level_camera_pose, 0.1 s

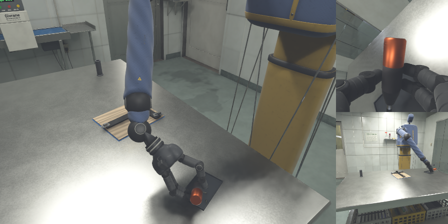R 94 598 476, 70 58 -41, -69 70 -18, 28, tips 0 -26 176, 15 25 178, -15 25 178. Base. Camera 669, 0 54 84, 100 0 0
R523650369570558459431570482028t500500500i500500500m500500500 B500500500

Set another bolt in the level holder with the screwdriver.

R523649368570558459431570481013t500520493i500484494m500484495
